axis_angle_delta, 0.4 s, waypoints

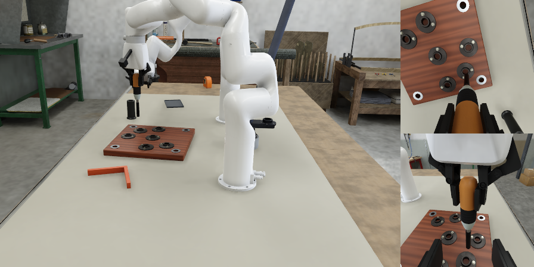R 460 -163 218, -3 95 -30, 100 3 0, 60. L 460 -69 252, 1 0 -100, 94 -35 1, 31. Camera 164 1414 565, 2 -94 -34, -100 -3 2

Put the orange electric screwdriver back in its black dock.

right position: 0.1 6.7 -1.0; rotation: -0.55 0.82 0.16 0.7
left position: 0.0 0.0 0.1; gripper: 2.0
